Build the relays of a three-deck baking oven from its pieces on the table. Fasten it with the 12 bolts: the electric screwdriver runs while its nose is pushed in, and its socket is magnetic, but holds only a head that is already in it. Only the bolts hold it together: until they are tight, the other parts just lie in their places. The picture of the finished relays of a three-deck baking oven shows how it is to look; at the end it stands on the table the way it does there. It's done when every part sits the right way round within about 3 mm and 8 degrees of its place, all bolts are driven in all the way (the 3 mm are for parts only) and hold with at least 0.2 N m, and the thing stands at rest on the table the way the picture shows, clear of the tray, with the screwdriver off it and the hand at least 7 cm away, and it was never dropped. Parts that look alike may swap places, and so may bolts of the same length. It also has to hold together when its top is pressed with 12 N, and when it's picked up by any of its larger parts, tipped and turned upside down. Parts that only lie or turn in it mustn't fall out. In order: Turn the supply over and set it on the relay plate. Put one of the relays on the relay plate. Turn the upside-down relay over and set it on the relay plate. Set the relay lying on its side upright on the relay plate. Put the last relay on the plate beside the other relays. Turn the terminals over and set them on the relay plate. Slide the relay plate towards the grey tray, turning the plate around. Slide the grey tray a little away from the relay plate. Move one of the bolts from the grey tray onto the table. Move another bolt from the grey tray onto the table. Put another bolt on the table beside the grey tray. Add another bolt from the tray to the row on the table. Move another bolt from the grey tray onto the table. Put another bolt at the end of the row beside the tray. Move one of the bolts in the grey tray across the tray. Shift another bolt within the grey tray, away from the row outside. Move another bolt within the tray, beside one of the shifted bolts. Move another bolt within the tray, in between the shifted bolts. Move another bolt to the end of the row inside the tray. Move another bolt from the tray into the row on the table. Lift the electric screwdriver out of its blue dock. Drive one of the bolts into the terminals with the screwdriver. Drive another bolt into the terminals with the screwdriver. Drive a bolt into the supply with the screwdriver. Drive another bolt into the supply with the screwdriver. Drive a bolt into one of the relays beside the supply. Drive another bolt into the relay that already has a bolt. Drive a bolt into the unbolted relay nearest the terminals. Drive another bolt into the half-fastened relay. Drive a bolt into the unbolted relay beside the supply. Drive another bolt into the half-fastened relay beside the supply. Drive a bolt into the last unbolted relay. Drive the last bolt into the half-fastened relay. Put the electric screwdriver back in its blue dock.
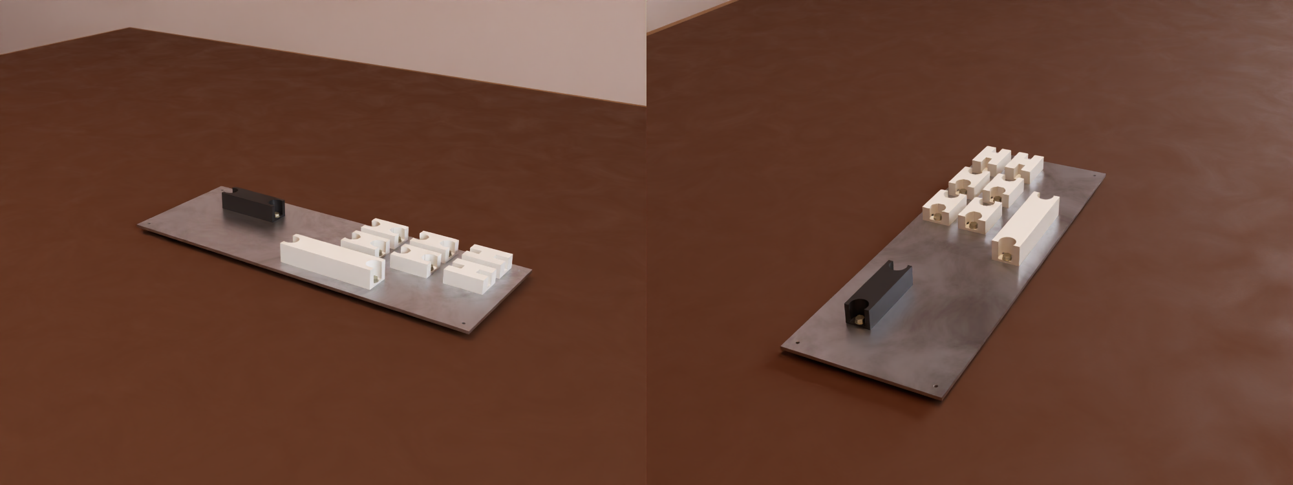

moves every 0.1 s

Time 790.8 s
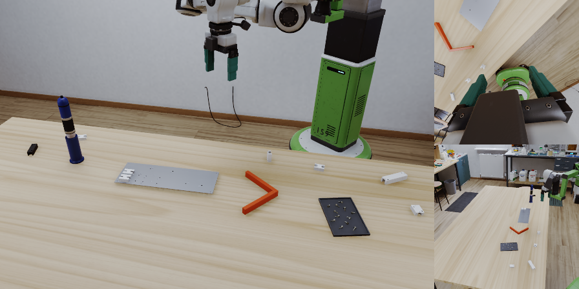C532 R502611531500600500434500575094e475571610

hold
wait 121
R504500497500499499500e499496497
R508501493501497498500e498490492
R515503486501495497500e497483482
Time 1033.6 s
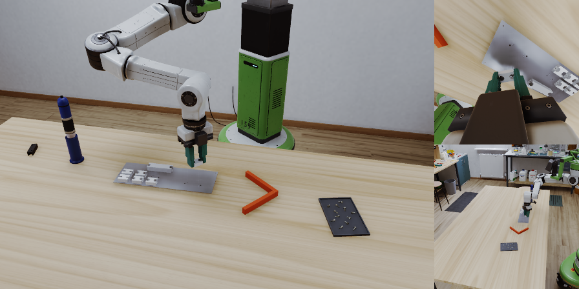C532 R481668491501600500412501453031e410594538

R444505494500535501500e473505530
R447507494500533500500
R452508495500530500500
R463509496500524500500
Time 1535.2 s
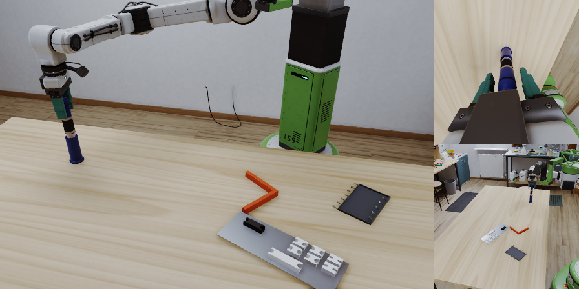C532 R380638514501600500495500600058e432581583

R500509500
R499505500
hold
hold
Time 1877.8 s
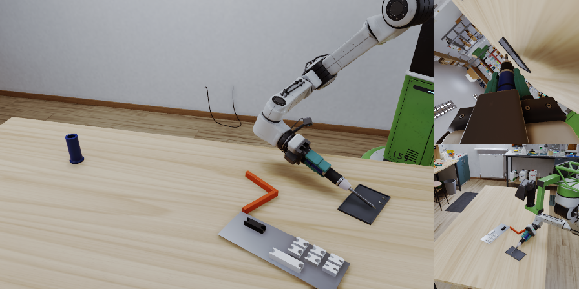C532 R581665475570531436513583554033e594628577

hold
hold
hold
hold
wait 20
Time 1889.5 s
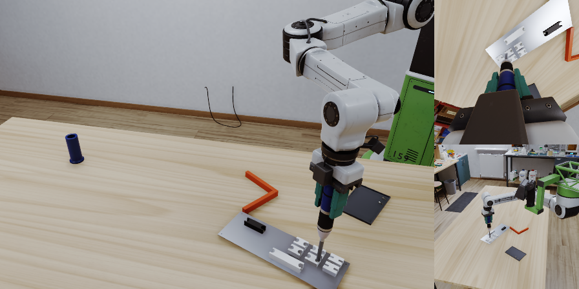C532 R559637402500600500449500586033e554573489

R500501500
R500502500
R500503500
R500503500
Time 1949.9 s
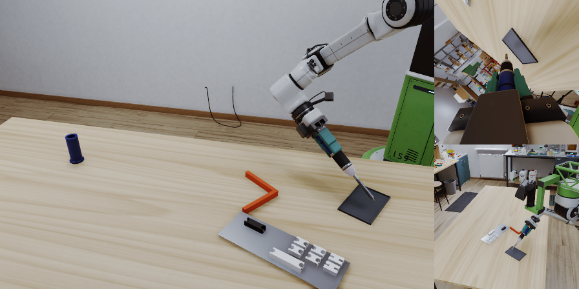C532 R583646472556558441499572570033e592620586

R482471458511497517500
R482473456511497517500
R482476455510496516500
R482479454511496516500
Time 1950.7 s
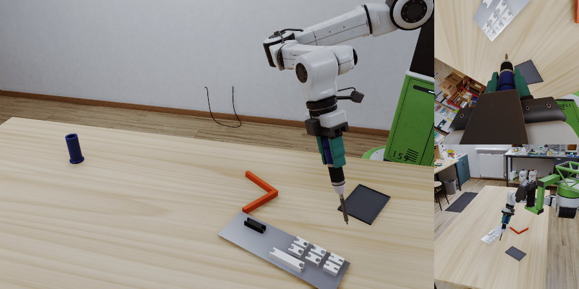C532 R570630434525594474462533586033e550593538

R487493450512495515500
R487497452512495515500
R489501456512495513500
R491504464510496511500
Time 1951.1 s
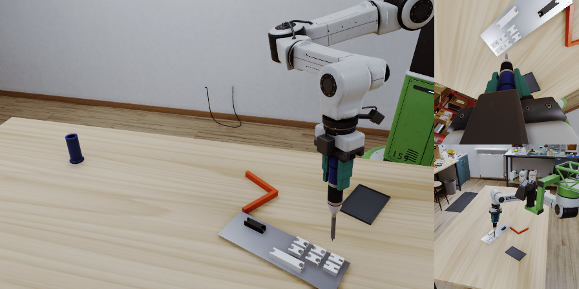C532 R565630414507600493452509587033e548578507

R493508474507497508500
R495510485505498505500
R497510495503499503500e505498488
R498508499
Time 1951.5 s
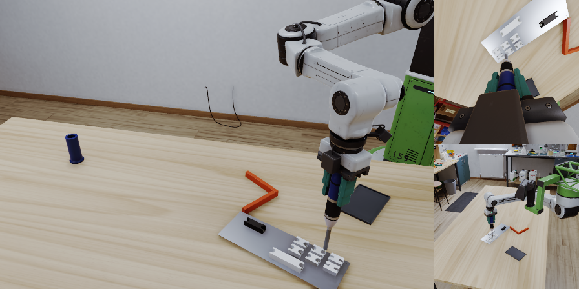C532 R564634409500600499449500586033e552576494

R499505501
R500504501
hold
hold
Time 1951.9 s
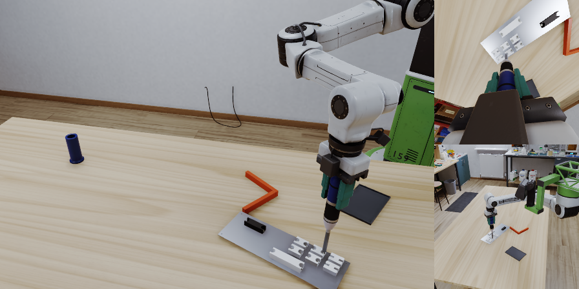C532 R564636409500600499449500586033e552577494

hold
hold
hold
hold
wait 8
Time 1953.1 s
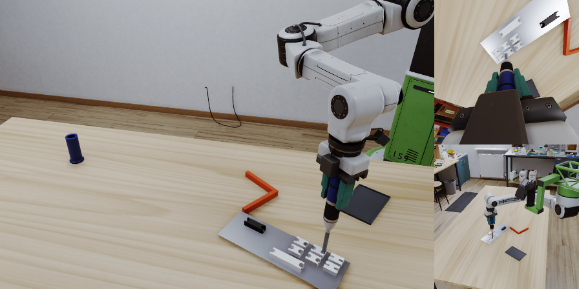C532 R564636409500600499449500586033e552577494

hold
hold
hold
hold
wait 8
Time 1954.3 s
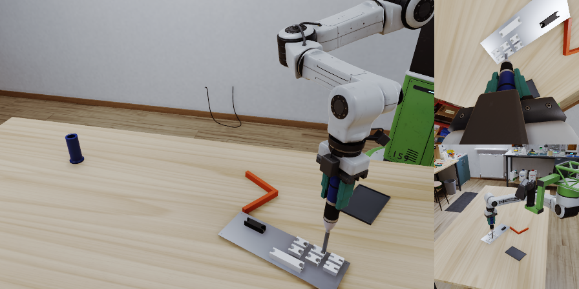C532 R564636409500600499449500586033e552577494

hold
hold
hold
hold
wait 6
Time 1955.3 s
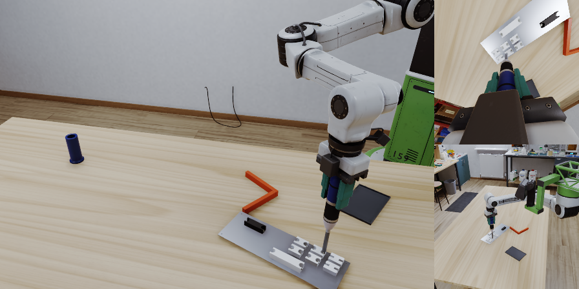C532 R564636409500600499449500586033e552577494

hold
hold
hold
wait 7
R500499500
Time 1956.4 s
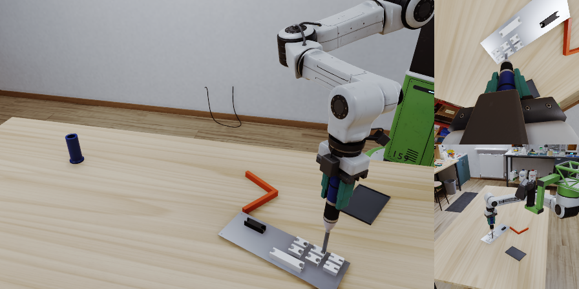C532 R564636409500600499449500586033e552577494

R500500500
R500501501
R501502501
R500502501
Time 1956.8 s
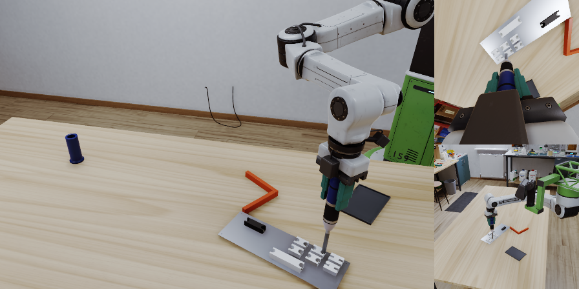C532 R564637409500600499449500586033e552577495

R500502500
R500504500
R500506500
R500507500
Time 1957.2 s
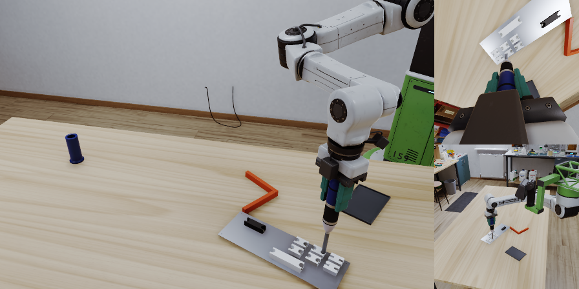C532 R564638409500600500449500586033e553578494

R500507500
R501505500
R500504500
hold
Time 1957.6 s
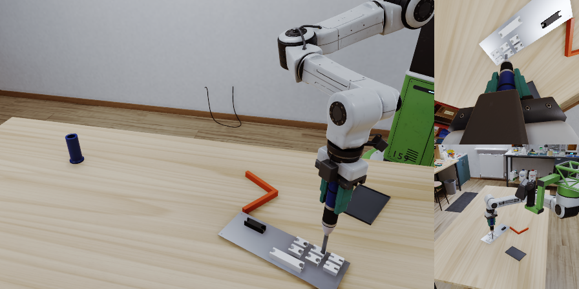C532 R563639409500600500449500586033e553579494

hold
R501503501
hold
hold
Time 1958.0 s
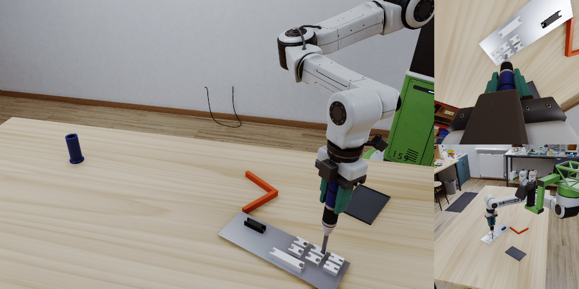C532 R564639409500600499449500586033e553579495

hold
R500504500
R501504500
hold
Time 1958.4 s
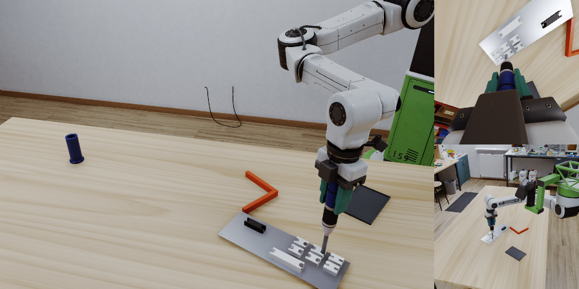C532 R564640409500600500449500586033e553579494

hold
hold
hold
hold
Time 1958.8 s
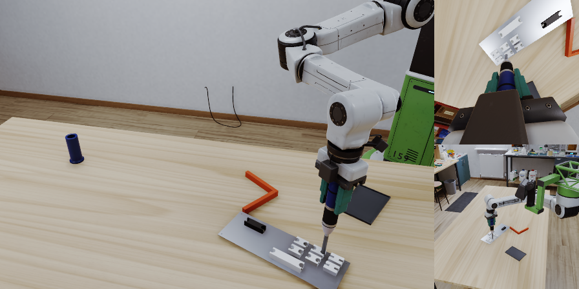C532 R564640409500600500449500586033e553579494

R501503501
hold
hold
hold
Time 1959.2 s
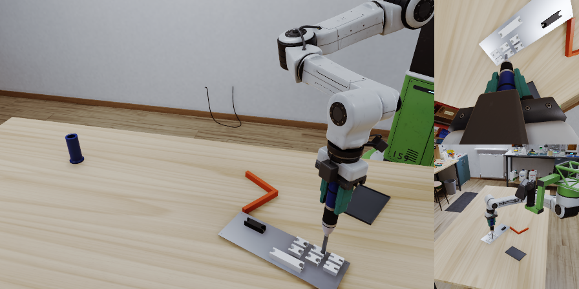C532 R564640409499600499449500586033e553579495

hold
hold
R500504501
hold
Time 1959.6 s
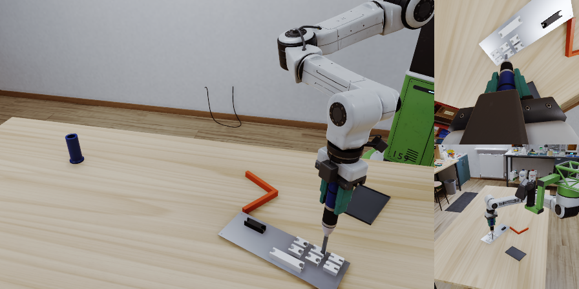C532 R564640409500600499449500586033e553579495

hold
hold
R501503500
R500504500
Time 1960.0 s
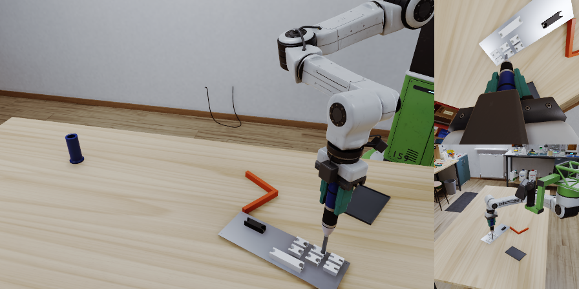C532 R564640409500600499448500586033e553579495

hold
hold
R501503501
hold
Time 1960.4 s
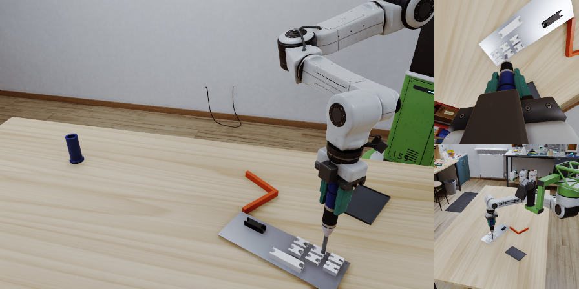C532 R564640409500600499449500586033e553580495

hold
hold
R501503500
hold
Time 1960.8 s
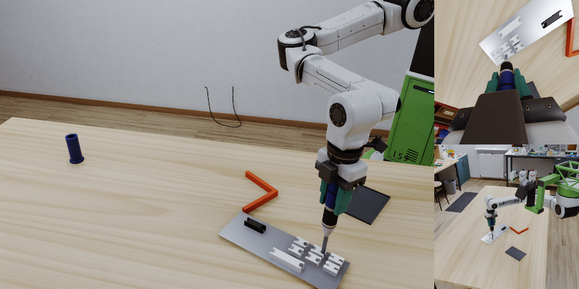C532 R564640409499600499449500586033e553580495

hold
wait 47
R502503499501500500500
R503503498501500502500
R506502496503500504500
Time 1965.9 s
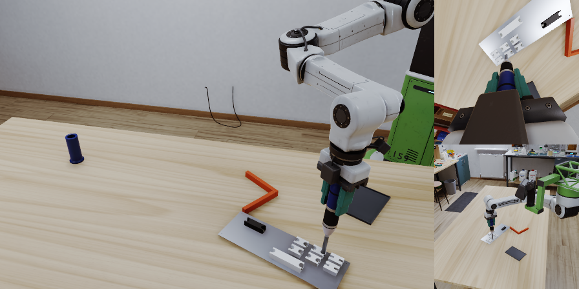C532 R564640408497600501449498586033e553579493

R508501495504500505500e506493484
R510501493505500507500
R512501491506500509500
R514503490507500510500
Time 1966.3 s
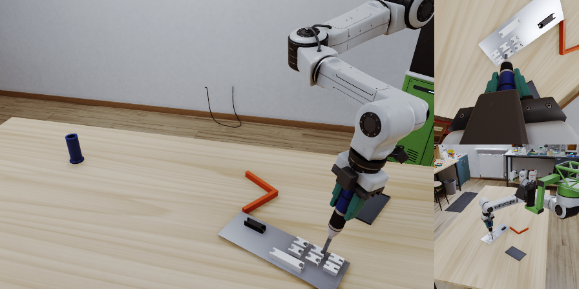C532 R569640405486598510450484585033e557576484

R515504490507500510500
R515505490506500510500
R514506490506500510500
R513506491506500510500
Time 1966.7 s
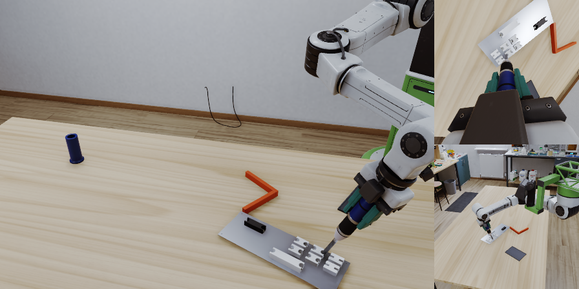C532 R575642401471593521454468583033e566575472

R513507492506500510500e523499475
R512506493505500508500
R509504494505500506500e518495482
R506500496503500504500e513491487
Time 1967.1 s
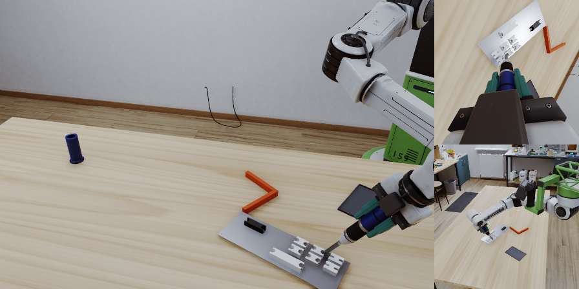C532 R579644398460587528458456579033e575574462

R505495497
R503487499e500487498
R499482501499500498500e493480502
R494473504496500494500e484471511
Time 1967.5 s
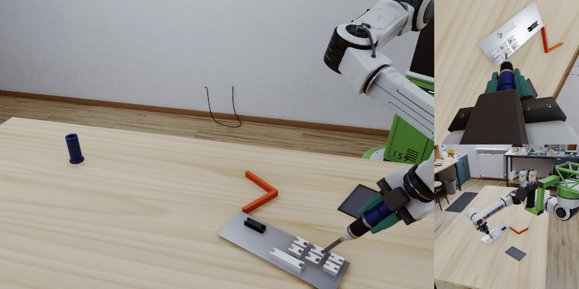C532 R579639398462588527458457580033e575568460

R490468506494500491500
R485465510492500489500e469476531
R482467513491500486500
R479463516490500485500
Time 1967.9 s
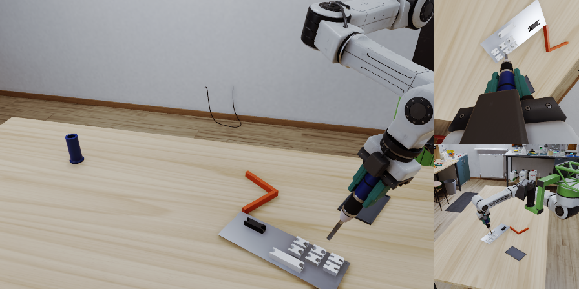C532 R573625402479597515452476584033e563559473

R479464517490500485500e469487546
R480469515491500487500
R483474512492500489500
R488482508494500492500
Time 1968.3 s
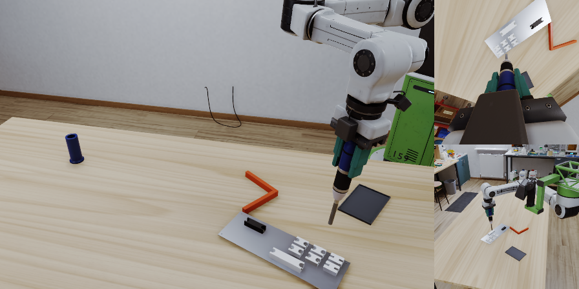C532 R565613408496600502449496586033e552555490

R491488506496501495500
R496494503
R499497501
hold
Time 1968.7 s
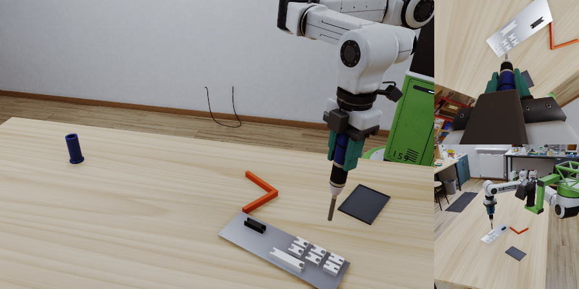C532 R564611409499600500449500586033e551555494

hold
hold
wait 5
B501497500
B504492500
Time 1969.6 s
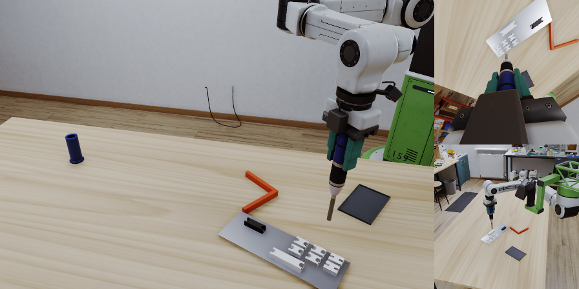C532 R563611409499600500449500586033e550555494

B507486500
B509479500
B512473500
B515467500
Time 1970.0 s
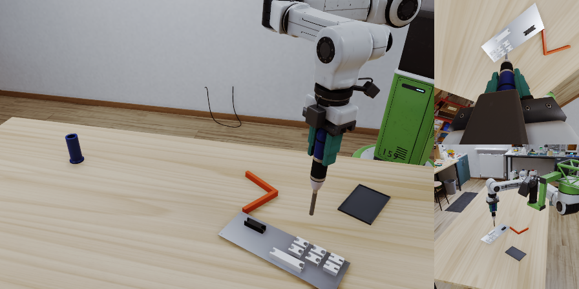C532 R552611414499600500450500586033e541555498

B517462500
B519457500
B522452501
B524448501
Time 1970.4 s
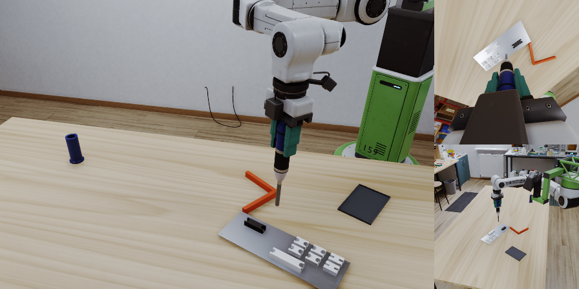C532 R533611423499600500449500586033e522555507

B525444500
B527441500
B528439500
B528437500
